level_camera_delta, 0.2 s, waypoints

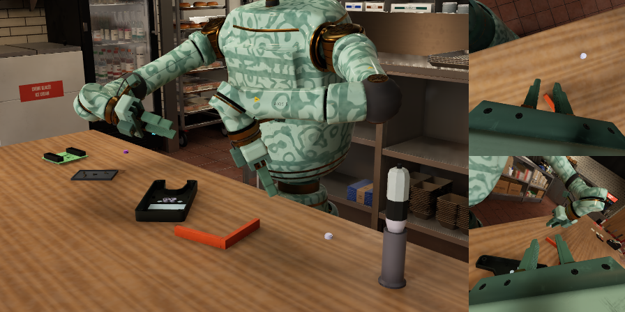R -159 317 1308, 91 26 -33, -7 -68 -73, 33. L 68 419 1177, 38 92 8, 17 2 -99, 26. Base. Camera 1266, -1 28 96, 100 2 0

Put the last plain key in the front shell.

R500500499500500499495 L545497470501495490500 B500500500
